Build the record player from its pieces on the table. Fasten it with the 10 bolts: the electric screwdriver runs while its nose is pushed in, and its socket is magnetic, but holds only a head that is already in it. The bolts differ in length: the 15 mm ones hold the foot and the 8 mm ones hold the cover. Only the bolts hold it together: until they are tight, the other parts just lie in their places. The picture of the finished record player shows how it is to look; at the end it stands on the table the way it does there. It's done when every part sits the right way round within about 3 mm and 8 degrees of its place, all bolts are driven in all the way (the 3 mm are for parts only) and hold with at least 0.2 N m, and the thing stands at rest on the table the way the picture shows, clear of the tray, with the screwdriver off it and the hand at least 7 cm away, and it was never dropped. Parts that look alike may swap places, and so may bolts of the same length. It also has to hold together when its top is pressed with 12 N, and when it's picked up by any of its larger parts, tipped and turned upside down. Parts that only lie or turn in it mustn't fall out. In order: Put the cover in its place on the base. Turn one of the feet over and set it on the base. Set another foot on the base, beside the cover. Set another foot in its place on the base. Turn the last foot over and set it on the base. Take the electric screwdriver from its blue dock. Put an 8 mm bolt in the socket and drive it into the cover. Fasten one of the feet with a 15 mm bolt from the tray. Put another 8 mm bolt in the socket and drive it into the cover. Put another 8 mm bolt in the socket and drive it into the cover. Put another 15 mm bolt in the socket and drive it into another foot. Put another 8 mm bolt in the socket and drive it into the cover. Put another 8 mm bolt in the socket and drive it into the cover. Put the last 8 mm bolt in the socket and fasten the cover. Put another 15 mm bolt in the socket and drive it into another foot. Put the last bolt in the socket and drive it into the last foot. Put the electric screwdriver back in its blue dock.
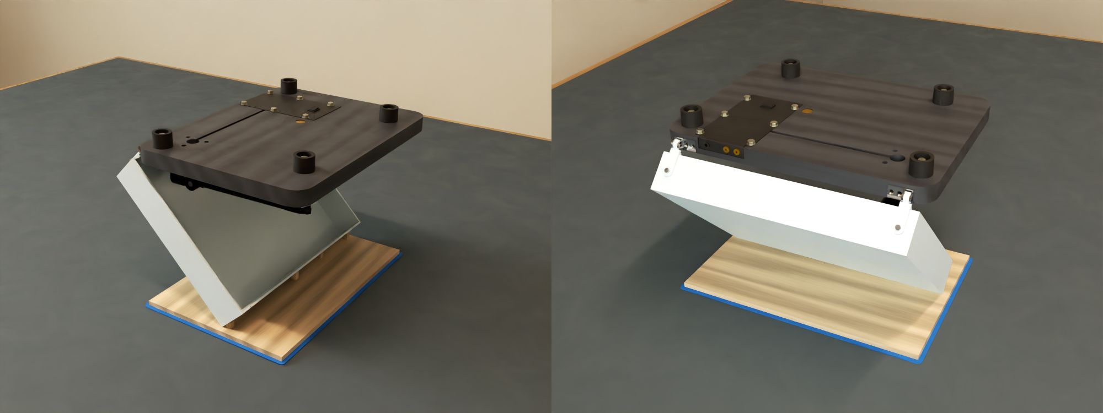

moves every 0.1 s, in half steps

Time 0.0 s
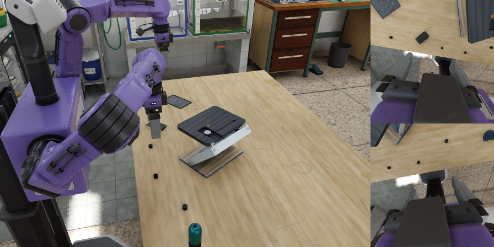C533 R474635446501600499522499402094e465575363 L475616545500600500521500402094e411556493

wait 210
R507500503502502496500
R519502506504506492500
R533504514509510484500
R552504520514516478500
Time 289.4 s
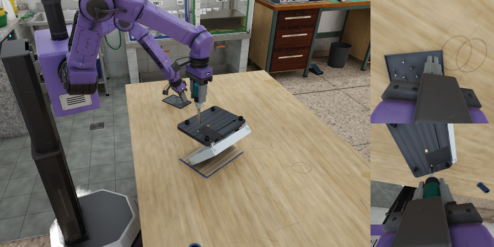C533 R512630485500600499558499419036e441538458 L497704620534592521552500415002e428589607

L509506477501524497500
L505506489500512500500
L501504497
hold
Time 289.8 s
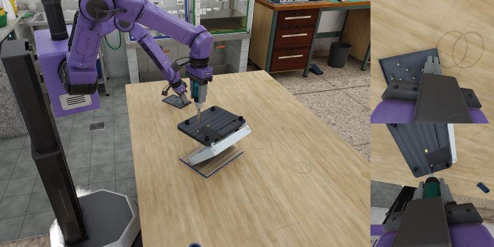C533 R512630485500600499558499419036e441538458 L498705618536592518545500411002e428590608

hold
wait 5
L500502500
L500504500
L500506500
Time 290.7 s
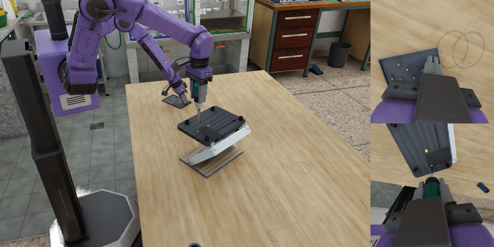C533 R512630485500600499558499419036e441538458 L498705618536592518545500411002e428590608

hold
L498506501
L500500500
hold
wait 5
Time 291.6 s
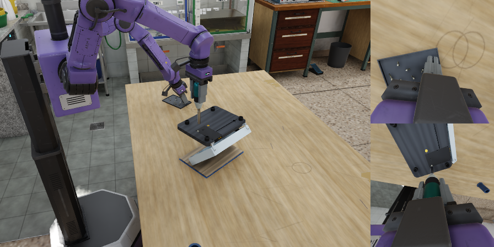C533 R512630485500600499558499419036e441538458 L498705618536592518545500411002e428590608

L498500501500500500515
L498500501500500500506
hold
hold
hold
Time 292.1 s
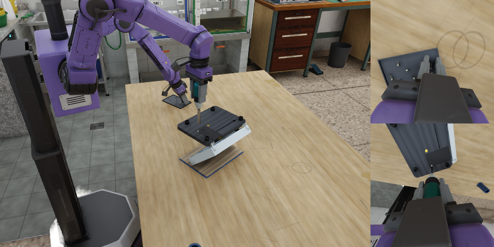C533 R512630485500600499558499419036e441538458 L498705618536592518545500411017e428590608

hold
hold
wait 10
L499498498
L499496498499500503500
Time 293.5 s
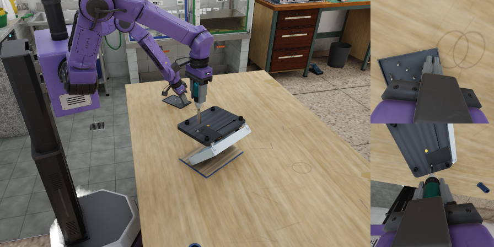C533 R512630485500600499558499419036e441538458 L498705618536592518545500411006e428590608

L501496497495500511500
L502498499489500520500
L500500500484500530500
L499502503480500535500
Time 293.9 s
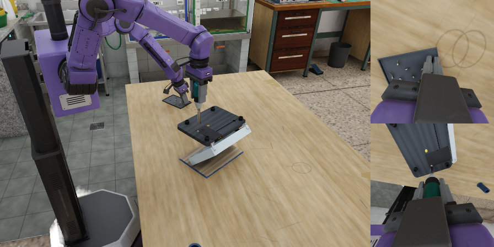C533 R512630485500600499558499419036e441538458 L499705618526596514545501411006e426594614

L498502501478500539500
L497504499477500540500
L496502498480500535500
L496502498484500530500
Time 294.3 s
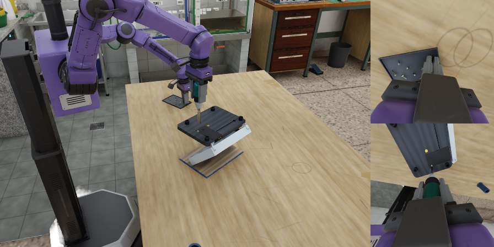C533 R512630485500600499558499419036e441538458 L499705618506600503545500411006e425605617

L496500498489502520500
hold
hold
hold
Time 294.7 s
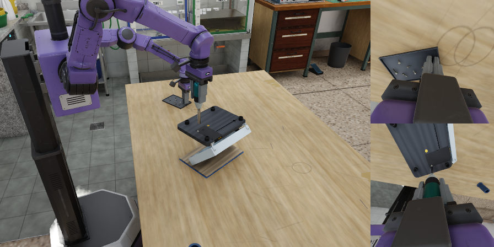C533 R512630485500600499558499419036e441538458 L498705618500600499545500411006e426611614

hold
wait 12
L500498500
L500496500500498500505
L498492501500494500500
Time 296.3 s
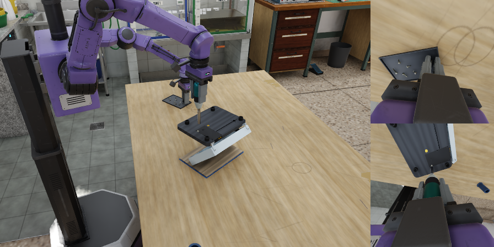C533 R512630485500600499558499419036e441538458 L499705618500600500545500411011e426611614

L498490501500484500500
L498490504500468500500
L498494504500452500500
L498496504500448500500
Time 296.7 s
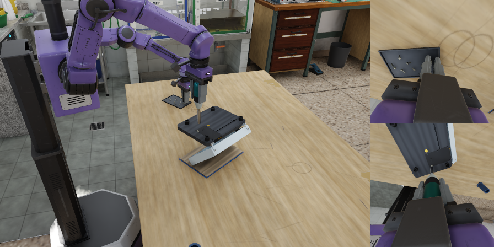C533 R512630485500600499558499419036e441538458 L498704618500600500559500419011e426609614

L496500505500452500500
L497500502500464500500
hold
hold
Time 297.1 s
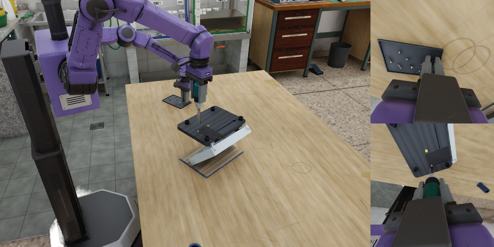C533 R512630485500600499558499419036e441538458 L498704618500600500573500432011e426609614

hold
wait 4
L500502500
L500506500
L501510502
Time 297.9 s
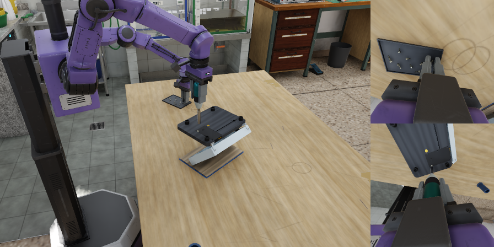C533 R512630485500600499558499419036e441538458 L498704618500600500574500432011e427609614

L499512503
L498510501
L498508501
L500506500
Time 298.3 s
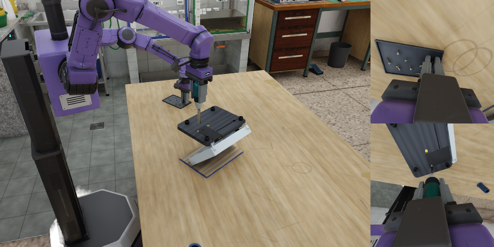C533 R512630485500600499558499419036e441538458 L498706618500600500574500432011e427610613

hold
L500504500
L499506498
hold
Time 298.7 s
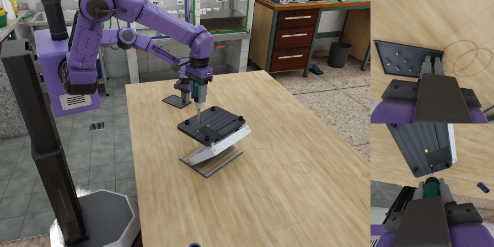C533 R512630485500600499558499419036e441538458 L498706618500600500574500432011e427611613

L500500500
hold
hold
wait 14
L497500499500500500489
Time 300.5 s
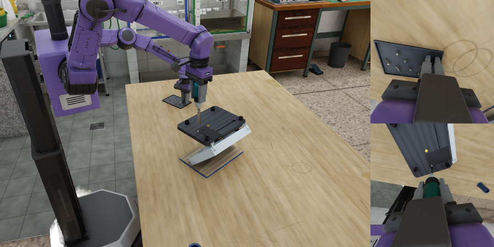C533 R512630485500600499558499419036e441538458 L498706618500600500574500432011e427611613

hold
hold
hold
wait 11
R499496506 L500496500
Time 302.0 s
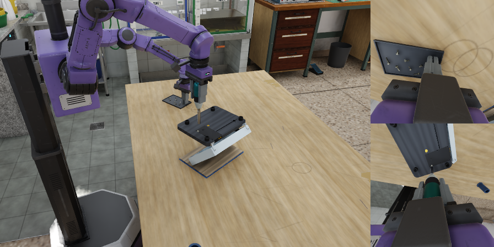C533 R512630485500600499558499419036e441538458 L498706618500600500574500432002e427611613

R500494517 L500490500
R498492540 L499480498
R498488569 L495464496497496499500
R495484600 L485448486492490498500
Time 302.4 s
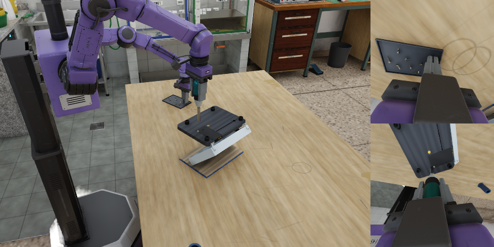C533 R512630490500600499558499419036e442538461 L498704618500600500574500432002e427609614

R493478628 L469432473483480500500
R487476644 L451422453470470499500
R479474650 L434416439457460500500
R469474650 L424414424445454501500
